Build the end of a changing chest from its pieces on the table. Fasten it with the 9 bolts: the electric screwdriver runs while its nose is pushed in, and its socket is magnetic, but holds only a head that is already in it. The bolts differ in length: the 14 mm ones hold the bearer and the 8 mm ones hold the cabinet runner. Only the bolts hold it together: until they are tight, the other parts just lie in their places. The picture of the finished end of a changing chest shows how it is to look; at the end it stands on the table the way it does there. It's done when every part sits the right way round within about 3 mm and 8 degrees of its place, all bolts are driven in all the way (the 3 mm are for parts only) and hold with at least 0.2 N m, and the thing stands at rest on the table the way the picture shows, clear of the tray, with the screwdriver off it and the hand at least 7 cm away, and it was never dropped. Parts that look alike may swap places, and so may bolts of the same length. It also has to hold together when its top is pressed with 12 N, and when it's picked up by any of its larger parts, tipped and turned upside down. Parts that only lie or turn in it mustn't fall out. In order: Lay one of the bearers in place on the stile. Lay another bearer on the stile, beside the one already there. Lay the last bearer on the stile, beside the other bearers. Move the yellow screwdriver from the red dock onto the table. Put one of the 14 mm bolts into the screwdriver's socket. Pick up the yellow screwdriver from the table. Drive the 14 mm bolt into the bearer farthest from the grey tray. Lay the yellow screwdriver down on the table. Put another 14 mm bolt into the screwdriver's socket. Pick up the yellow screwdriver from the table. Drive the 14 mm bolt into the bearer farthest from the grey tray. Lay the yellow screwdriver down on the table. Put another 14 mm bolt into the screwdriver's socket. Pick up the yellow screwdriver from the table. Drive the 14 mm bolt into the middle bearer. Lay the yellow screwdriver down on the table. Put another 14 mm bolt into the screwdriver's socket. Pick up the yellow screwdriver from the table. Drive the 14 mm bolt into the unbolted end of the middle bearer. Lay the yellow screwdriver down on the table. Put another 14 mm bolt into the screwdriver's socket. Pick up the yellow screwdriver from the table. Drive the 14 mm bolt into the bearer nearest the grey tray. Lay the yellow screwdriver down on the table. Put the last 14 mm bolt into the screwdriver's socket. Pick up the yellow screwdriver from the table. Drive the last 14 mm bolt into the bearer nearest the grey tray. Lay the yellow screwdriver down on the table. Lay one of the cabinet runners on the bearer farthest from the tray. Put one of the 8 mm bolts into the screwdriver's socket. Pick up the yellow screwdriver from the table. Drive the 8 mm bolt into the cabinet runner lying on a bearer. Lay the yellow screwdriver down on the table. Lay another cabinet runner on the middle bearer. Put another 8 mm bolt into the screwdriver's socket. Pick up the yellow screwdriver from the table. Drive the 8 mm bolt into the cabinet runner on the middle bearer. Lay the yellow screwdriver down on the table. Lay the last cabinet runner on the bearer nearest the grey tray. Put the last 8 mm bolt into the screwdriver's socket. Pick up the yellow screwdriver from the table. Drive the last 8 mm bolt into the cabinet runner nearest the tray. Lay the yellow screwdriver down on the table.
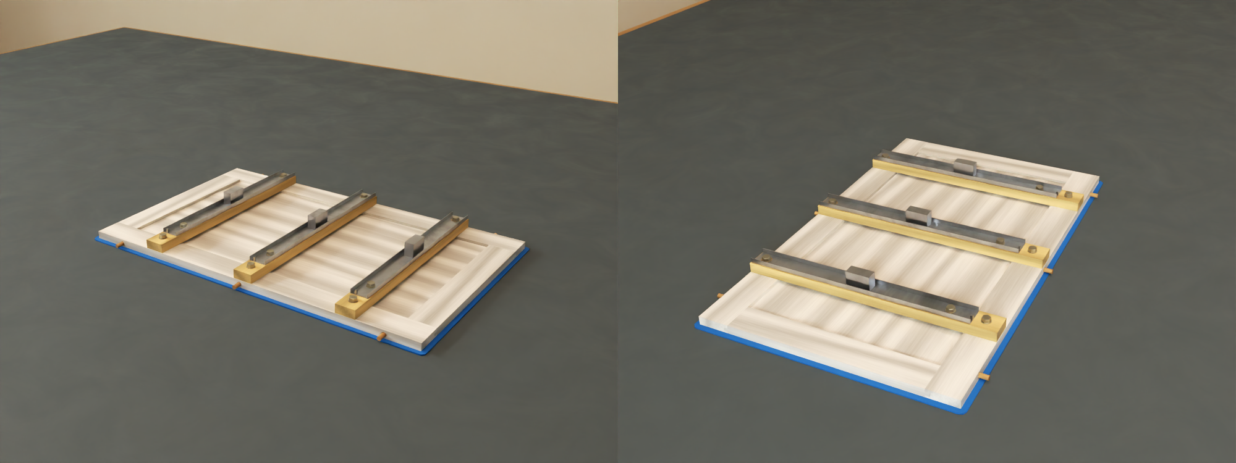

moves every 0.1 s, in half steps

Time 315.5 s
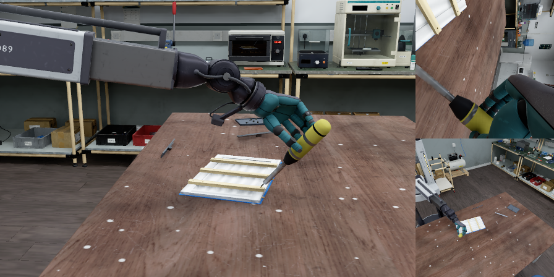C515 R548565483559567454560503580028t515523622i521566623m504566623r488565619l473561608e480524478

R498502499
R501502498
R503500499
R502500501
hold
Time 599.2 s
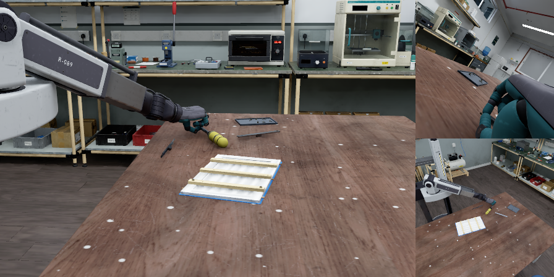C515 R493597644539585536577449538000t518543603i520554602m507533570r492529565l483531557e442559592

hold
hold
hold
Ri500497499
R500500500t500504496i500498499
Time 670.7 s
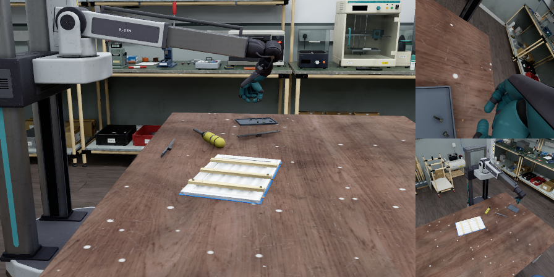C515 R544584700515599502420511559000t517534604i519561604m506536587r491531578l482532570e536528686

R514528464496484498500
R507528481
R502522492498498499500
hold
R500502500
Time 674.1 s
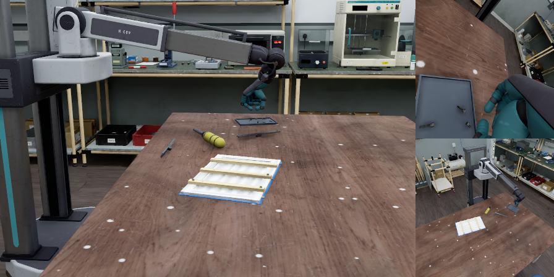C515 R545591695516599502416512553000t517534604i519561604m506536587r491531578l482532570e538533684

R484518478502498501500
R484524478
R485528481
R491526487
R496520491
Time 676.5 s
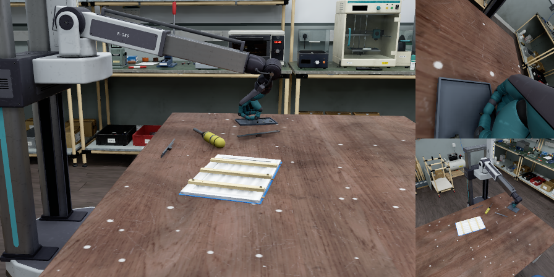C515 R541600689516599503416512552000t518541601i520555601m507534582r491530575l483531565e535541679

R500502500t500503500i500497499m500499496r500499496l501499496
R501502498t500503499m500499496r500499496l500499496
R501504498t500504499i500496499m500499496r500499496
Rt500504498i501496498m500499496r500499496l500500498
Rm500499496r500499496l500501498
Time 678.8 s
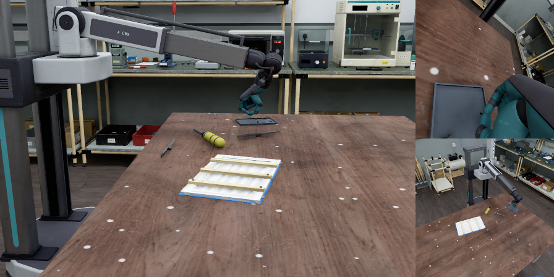C515 R541595689516599503416512552000t518543603i520554602m507533571r492529565l483531557e535536679

R500500500m500500501
Rl501500502
hold
R501498498
R501492498
R499484497
R496478495498504499500
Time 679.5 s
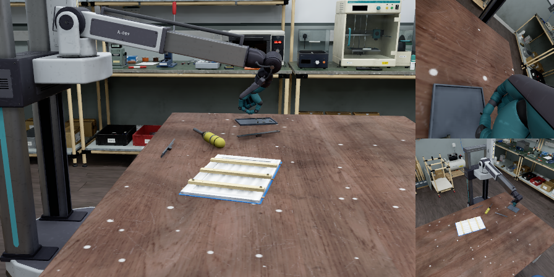C515 R541593689516599503416512552000t518543603i520554602m507533572r492529566l483531558e535535679

R491478491498510499500
R485484486496516500500
R480492481496522500500
R478496477496526500500
R477498475494528499500
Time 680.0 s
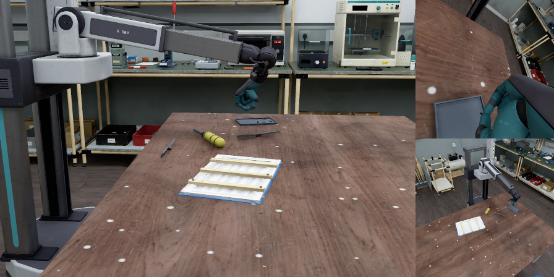C515 R538589686516599498424514563000t518543603i520554602m507533572r492529566l483531558e528531675

R478500473494528499500
R475500474494530499500
R475500474494530499500
R473500473494530499500
R472500475495532502500
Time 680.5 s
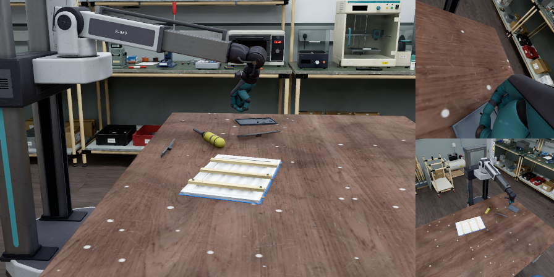C515 R530589678515598487446519582000t518543603i520554602m507533572r492529566l483531558e517530669

R475498474495532502500
R476500472493532501500
R473500473492532503500
R472500472494532504500
R473500470494532504500
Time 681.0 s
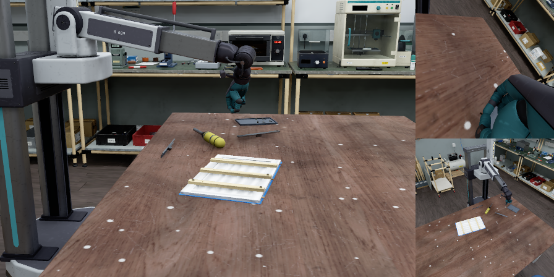C515 R524589671508597478470523592000t518543603i520554602m507533572r492529566l483531558e507529663

R474500471494532504500
R474500471494534504500
R473502470494534504500
R473502470494532504500
R473500468495532504500
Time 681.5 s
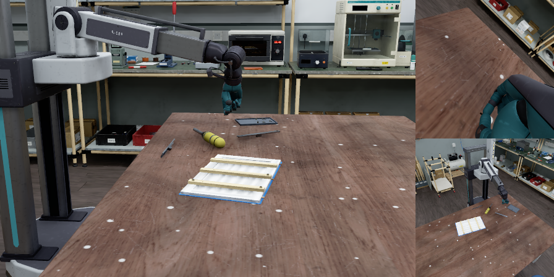C515 R515589662496596471501529596000t518543603i520554602m507533572r492529566l483531558e497529657

R475500469495534506500
R475500469495534506500
R475500469495534506500
R475500469495534506500
R473500468496534507500
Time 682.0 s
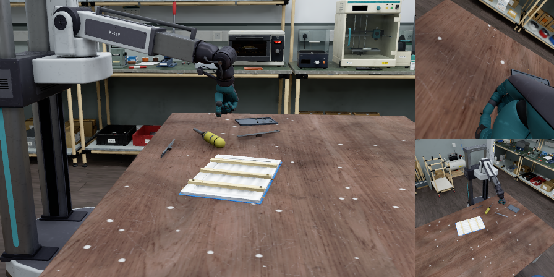C515 R508589654482594471529534590000t518543603i520554602m507533572r492529566l483531558e490528652

R473500468496532507500
R475502469497532505500
R475502469497534505500
R473502468496534507500
R474500467498532508500
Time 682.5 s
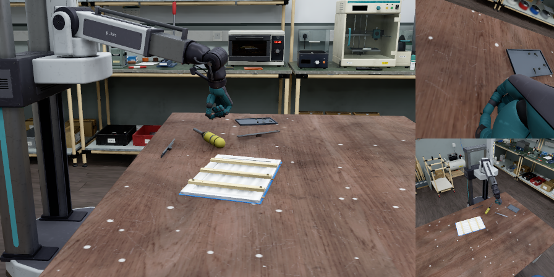C515 R500589646468592477553538576000t518543603i520554602m507533572r492529566l483531558e482528645

R473500468498532508500
R473500468498534508500
R473500468499534506500
R474500467501532507500
R476502468501532507500
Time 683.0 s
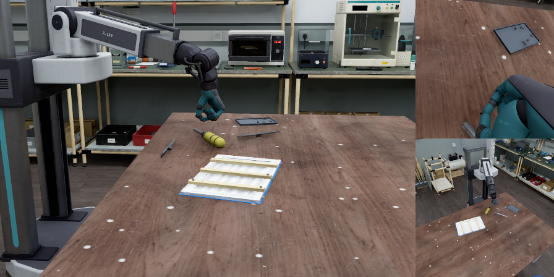C515 R492589638456589488571542556000t518543603i520554602m507533572r492529566l483531558e475528637

R477504470501530507500
R481504477500524504500
R488506485500516504500
R496508491
R500506496499504502500
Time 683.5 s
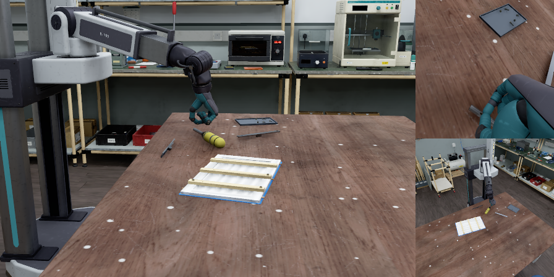C515 R487591633451587498579545542000t518543603i520554602m507533572r492529566l483531558e471530632

hold
R500500500500500500500
hold
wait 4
R500500504499500502500
R498502508497500505500
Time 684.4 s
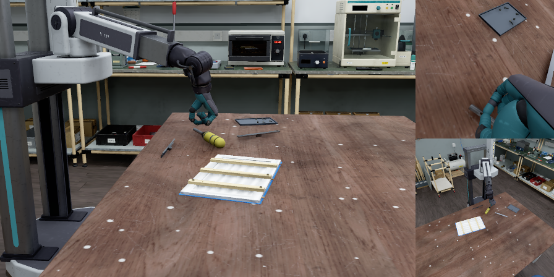C515 R487591633451587498579546541000t518543603i520554602m507533572r492529566l483531558e471530633

R495504513495500511500
R494506520492500516500
R493506523491500518500
R493506523493500519500
R494506521494500517500
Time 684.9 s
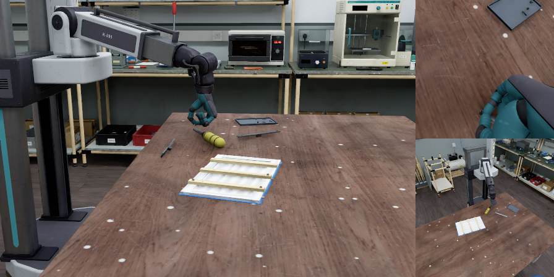C515 R485592638439579492572559538000t518543603i520554602m507533572r492529566l483531558e475531640

R494508520493500514500
R495512518495500509500
R495516513
R499518506499500502500
R502516501
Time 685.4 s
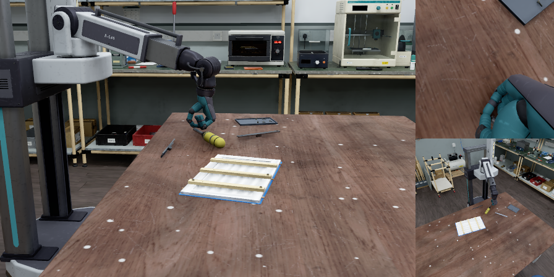C515 R483595642434574489567565535000t518543603i520554602m507533572r492529566l483531558e477534644

R504510497
R503504495
hold
hold
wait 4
R503500499t500504497i501496498
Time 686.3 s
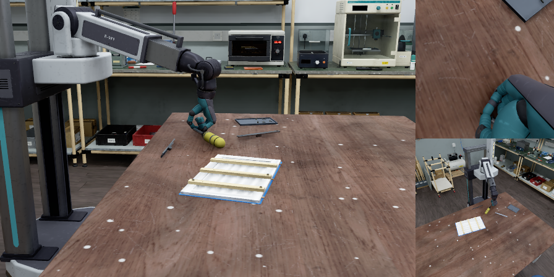C515 R483596641434574489567565535000t518543603i520554602m507533572r492529566l483531558e478535644

R504500497t500505497m500500499r500500498l501500500
R502500496502500501500i501495497
R502500496m500500498r500500497l500500499
hold
R504500497
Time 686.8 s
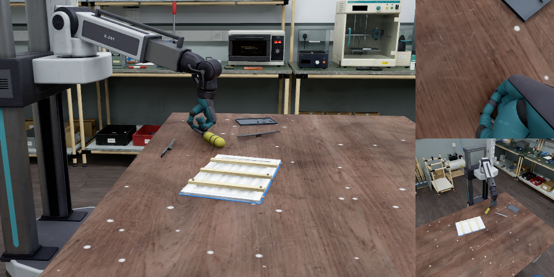C515 R484596641433574490567565536000t518543603i520554602m507533570r492529564l483531557e478535643

R502498496l501500500
R502498496
R501500498502500496500
R501500498505500489500t501505496
R499500497508500484500
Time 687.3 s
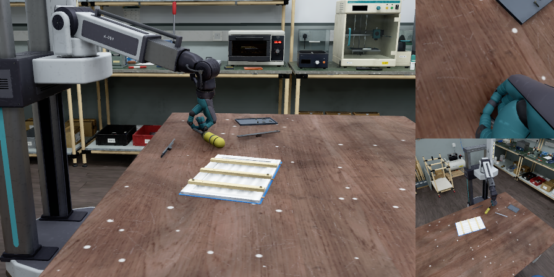C515 R484596640437578492570561537000t518543603i520554602m507533570r492529564l483531556e477535642

R501500498508500479500
R502502501508500479500
R500500500510500480500
R501498498509500482500
R499498497509500482500
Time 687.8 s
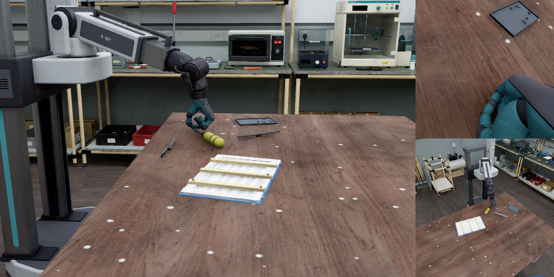C515 R484597640452588498579544542000t518543603i520554602m507533570r492529564l483531556e468534639

R497498496510500480500
R497500496508500479500
R498502499507500481500
R500502500509500482500
R502502501510500480500
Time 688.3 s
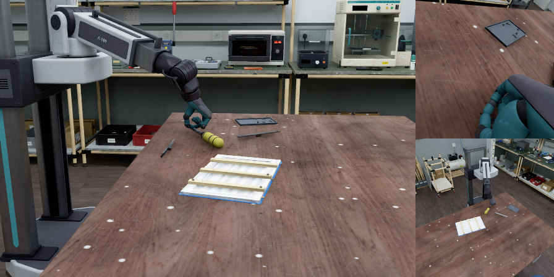C515 R484597640469595506586526545000t518543603i520554602m507533570r492529564l483531556e459535636

R503500499510500480500
R501498498509500482500
R499498497509502482500
R498500499510500480500
R498502499510500480500
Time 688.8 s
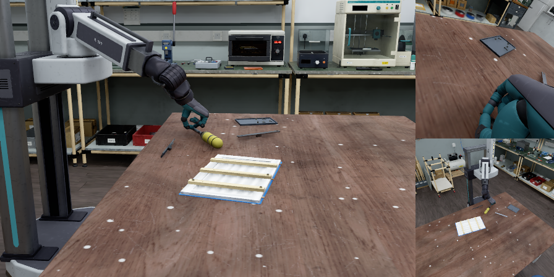C515 R485597640486598514588506546000t518543603i520554602m507533570r492529564l483531556e452538633

R499502497509500482500
R501502498507500481500
R503502499508500479500
R503500499510500480500i501496498
R503500499509500482500
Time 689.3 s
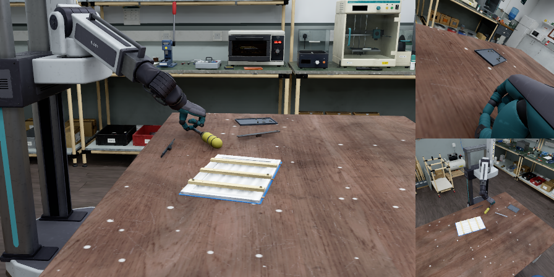C515 R485597640504597522588486546000t519543603i520553602m507533570r492529564l483531556e445543630

R500500500509500482500
R498500499509500482500
R499502497510500480500
R499502497510500480500t500506496
R501502498509500482500
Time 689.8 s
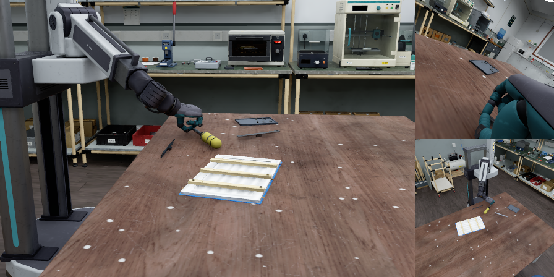C515 R485597640521593530584467544000t519543603i520553602m507533570r492529564l483531556e439549627

R503504499509500482500
R503502499509500482500
R503500499510500480500
R500500500510500480500
R501500498507500486500
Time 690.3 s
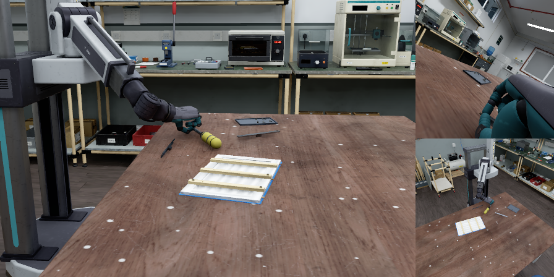C515 R486597641536585538576450540000t518543603i520553603m507533570r492529564l483531556e435556624

R499502497
R501502498
hold
hold
hold
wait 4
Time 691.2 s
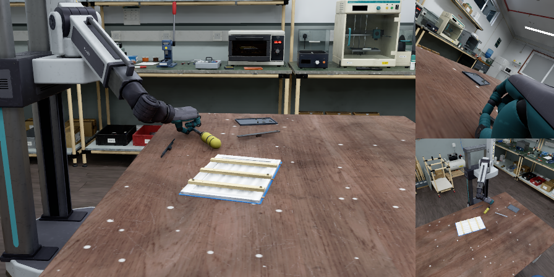C515 R486597641537585538576448540000t518543603i520553603m507533570r492529564l483531556e434557624

R501500503t500505496i500497498
R501500507t500504497i500498499l501500501
R499502511t500503497m500500502r500501500l501500502
R496502512t500503498i500499500m500500503r500501501l501500503
R495500511t500502498m500500504r500501502l501500504
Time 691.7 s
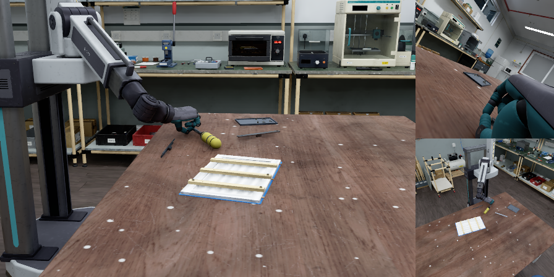C515 R485597642537585538576448540000t518543603i520554603m507532572r492529565l483531557e434557626

R495500511m500501505r499500503l500500505
R497500510i500499499r499500503l500500505
R497500510t500500501m500501504r499500502
Rm500501503r500500502l501500503
R503500499l501501503
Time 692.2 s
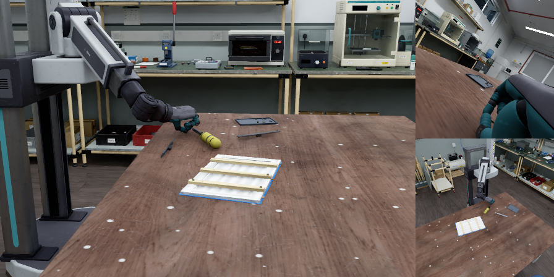C515 R484597645537585538576448540000t518543603i520553602m507533577r492530570l483531562e432557628

Rm500500502
hold
hold
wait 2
Rr499500500
R500498500t500499500m500501501l500500502
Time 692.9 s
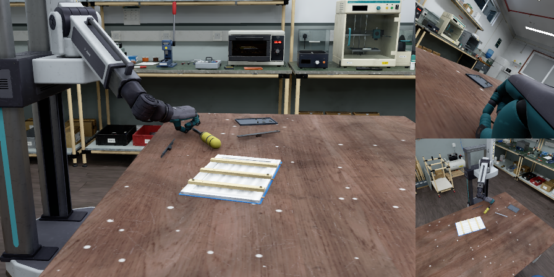C515 R484597645537585538576448540000t518543603i520553602m507533579r492530572l483531564e433557628

R500490500t500496501i500503501m499501503r500501502
R501482503t500492501i499507502m499501505r500501503l500501504
R501472503499500502500t500491501i499509502m499501505r500501503l499502504
R503470499495500504500t500498500i500502500m500501503r500501503
R507476495491502509500t500497500i499502500m500501503r500501503l500501502
